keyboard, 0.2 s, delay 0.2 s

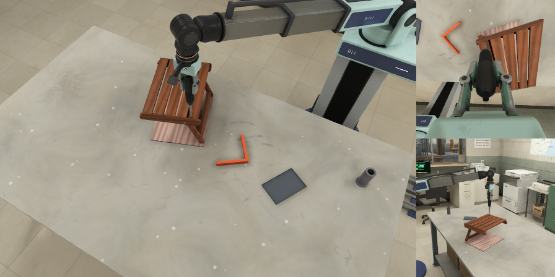R -61 820 750, 0 100 0, -92 0 39, 30. Base. Camera 1177, 0 83 55, 100 0 0

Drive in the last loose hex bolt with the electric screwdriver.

> f2 x11
